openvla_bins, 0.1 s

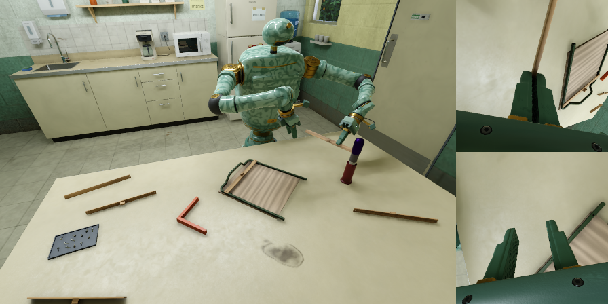R 301 -88 1024, 37 67 65, 30 57 -76, 34. L 550 -46 1082, -51 85 9, -63 -29 -72, 3. Base. Camera 692, -3 -83 -55

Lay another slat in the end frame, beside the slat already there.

144 119 130 128 119 114 79 112 124 125 118 122 139 9 128 128 128
